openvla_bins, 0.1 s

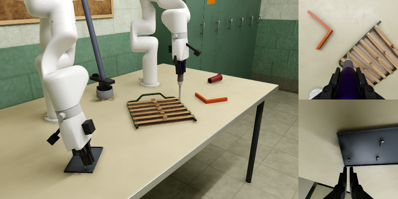R -201 185 789, 27 92 28, 17 -33 93, 6. L 159 -157 1236, 8 94 34, -54 33 -77, 36. Camera 512, -2 -93 -37

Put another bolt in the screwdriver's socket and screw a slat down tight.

128 130 129 128 128 128 23 130 131 122 138 127 130 0
